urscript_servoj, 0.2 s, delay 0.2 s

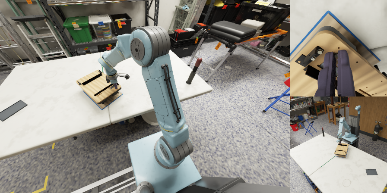R joints -9 30 19 99 -28 62 -71, 531 190 109, 0 1 -100, -100 7 0, 4. Torso joints 378. Base. Camera 11 159 599, 59 -21 -78, -34 -94 0
servoj([-0.1490, 0.5169, 0.3257, 1.7271, -0.4879, 1.0884, -1.2440])
rq_move(240)
set_torso([0.378])
set_base([0.000, 0.000, 0.0000])

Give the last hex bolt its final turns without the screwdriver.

servoj([-0.1830, 0.5149, 0.2790, 1.7290, -0.4578, 1.0767, -1.0714])
rq_move(255)
